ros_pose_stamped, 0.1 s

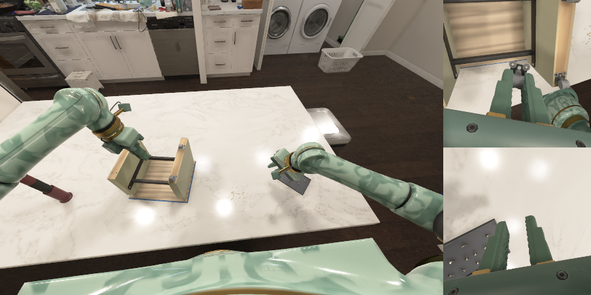R 419 -253 112, 38 18 -91, 69 60 41, 22. L 437 218 251, -1 -25 -97, -43 -87 23, 12. Base. Camera 118 -8 678, 60 -6 -79, -11 -99 0
right_pose: {position: {x: 0.4190, y: -0.2535, z: 0.1118}, orientation: {x: 0.417, y: 0.883, z: 0.164, w: 0.138}}
right_gripper: {position: 0.0215}
left_pose: {position: {x: 0.4371, y: 0.2184, z: 0.2507}, orientation: {x: 0.967, y: -0.222, z: 0.023, w: 0.124}}
left_gripper: {position: 0.0119}
base: {forward: 0.0000, left: 0.0000, turn_left: 0.000}

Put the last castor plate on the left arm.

right_pose: {position: {x: 0.4128, y: -0.2847, z: 0.0956}, orientation: {x: 0.572, y: 0.806, z: 0.127, w: 0.077}}
left_pose: {position: {x: 0.4264, y: 0.2687, z: 0.2435}, orientation: {x: 0.983, y: -0.166, z: 0.011, w: 0.073}}
left_gripper: {position: 0.0002}
